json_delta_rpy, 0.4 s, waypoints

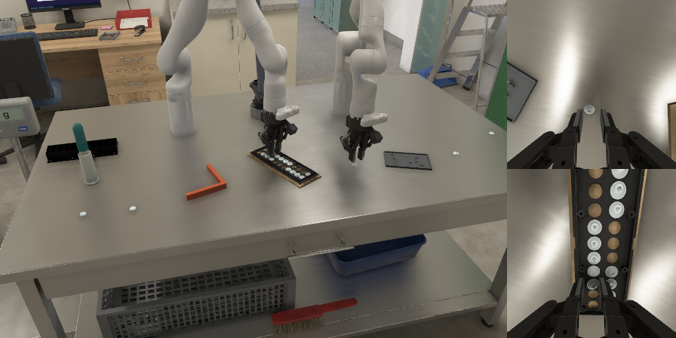R 340 -36 43, 0 0 -100, 46 -89 0, 21. L 464 209 51, 0 0 -100, 21 -98 0, 26. Camera 1579 -364 778, -82 17 -54, 21 98 -2

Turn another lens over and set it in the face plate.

{"right": {"position": {"x": -6.2, "y": -6.3, "z": 2.6}, "rotation": {"roll": -0.6, "pitch": 0.0, "yaw": 0.0}, "grip": 0.19}, "left": {"position": {"x": -0.1, "y": 0.1, "z": 0.0}}}
